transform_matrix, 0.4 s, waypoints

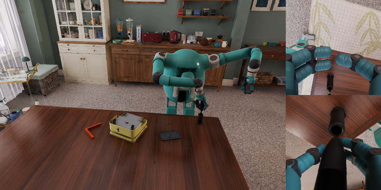R 387 113 152, -13 30 -95, -75 -65 -10, 22, tips 0 -20 145, 12 18 146, -12 20 146. L 331 440 274, 0 0 -100, 99 17 0, 5, tips 0 12 129, 12 -11 131, -12 -10 130. Base. Camera 1707 -243 922, -89 -8 -46, -9 100 1
right matrix: 0.649 -0.749 -0.131 0.387 -0.696 -0.654 0.295 0.113 -0.307 -0.100 -0.946 0.152; gripper: 0.022; thumb: 0.000 -0.020 0.145; index: 0.012 0.018 0.146; middle: -0.012 0.020 0.146
left matrix: -0.168 0.986 -0.001 0.331 0.986 0.168 -0.002 0.440 -0.002 -0.002 -1.000 0.274; gripper: 0.005; thumb: 0.000 0.012 0.129; index: 0.012 -0.011 0.131; middle: -0.012 -0.010 0.130
base: 0.000 0.000 0.000

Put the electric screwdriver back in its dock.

right matrix: 0.650 -0.750 -0.128 0.387 -0.699 -0.655 0.287 0.112 -0.299 -0.098 -0.949 0.142; gripper: 0.008; thumb: 0.000 0.008 0.132; index: 0.012 -0.004 0.137; middle: -0.012 -0.008 0.132
left matrix: -0.161 0.987 0.002 0.331 0.987 0.161 0.000 0.440 -0.001 0.002 -1.000 0.275; gripper: 0.006; index: 0.012 -0.010 0.130
